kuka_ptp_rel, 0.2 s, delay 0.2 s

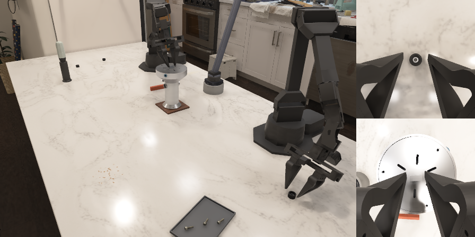R joints 65 25 63 9 75 -26, 262 33 197, -1 34 -94, 100 0 -1, 27. L joints -63 -4 145 49 36 -104, 265 673 25, 50 -1 -87, -1 -100 0, 37. Camera 831 974 565, -47 -73 -49, -84 54 0

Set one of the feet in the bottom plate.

R: PTP_REL {A1 -1.07, A2 -3.07, A3 1.50, A4 -0.07, A5 0.99, A6 0.17}
R: GRIP(31.2)
L: PTP_REL {A1 0.17, A2 0.42, A3 0.08, A4 0.56, A5 -0.35, A6 -0.42}
L: GRIP(29.6)
